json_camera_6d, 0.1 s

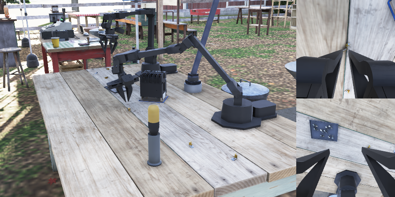R -241 -289 1893, -1 95 30, -69 -22 69, 66. L -102 5 1486, 18 92 35, 91 -29 31, 11. Camera 525, -2 -95 -31
{"right": {"position": [-0.241, -0.289, 1.893], "rotation": [-0.723, 0.197, -0.662, -0.690, -0.222, 0.689], "gripper": 0.066}, "left": {"position": [-0.102, 0.005, 1.486], "rotation": [-0.386, -0.263, 0.884, 0.906, -0.290, 0.309], "gripper": 0.011}}

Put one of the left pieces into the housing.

{"right": {"position": [-0.241, -0.289, 1.893], "rotation": [-0.724, 0.198, -0.661, -0.690, -0.222, 0.689], "gripper": 0.066}, "left": {"position": [-0.102, 0.009, 1.492], "rotation": [-0.615, -0.123, 0.779, 0.771, -0.301, 0.562], "gripper": 0.011}}
